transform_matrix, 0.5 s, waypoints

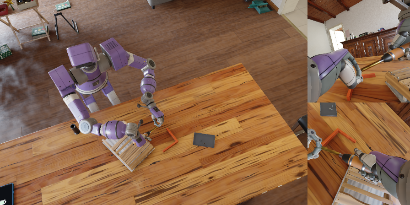R 535 37 869, -56 8 -82, 83 9 -55, 0, tips 66 96 78, 21 32 75, 5 28 62, -11 27 53. L 544 191 871, 59 -31 -75, -81 -26 -53, 0, tips 19 -39 107, 19 -52 108, 6 -45 62, -10 -44 55. Base. Camera 1215 -188 2397, -47 26 -84, 57 82 -7
right matrix: -0.024 0.828 -0.561 0.535 0.993 0.086 0.084 0.037 0.118 -0.555 -0.824 0.869; gripper: 0.000; thumb: 0.066 0.096 0.078; index: 0.021 0.032 0.075; middle: 0.005 0.028 0.062; ring: -0.011 0.027 0.053
left matrix: 0.034 -0.807 0.589 0.544 -0.914 -0.264 -0.308 0.191 0.404 -0.528 -0.747 0.871; gripper: 0.000; thumb: 0.019 -0.039 0.107; index: 0.019 -0.052 0.108; middle: 0.006 -0.045 0.062; ring: -0.010 -0.044 0.055
base: 0.000 0.000 0.000

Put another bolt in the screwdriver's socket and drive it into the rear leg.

right matrix: -0.024 0.829 -0.559 0.535 0.993 0.086 0.085 0.036 0.118 -0.553 -0.825 0.870; thumb: 0.064 0.095 0.080; index: 0.021 0.031 0.069; middle: 0.006 0.030 0.059; ring: -0.011 0.030 0.050
left matrix: 0.036 -0.807 0.589 0.544 -0.915 -0.264 -0.306 0.194 0.402 -0.528 -0.748 0.870; thumb: 0.019 -0.045 0.104; index: 0.020 -0.047 0.105; middle: 0.006 -0.044 0.064; ring: -0.010 -0.043 0.057
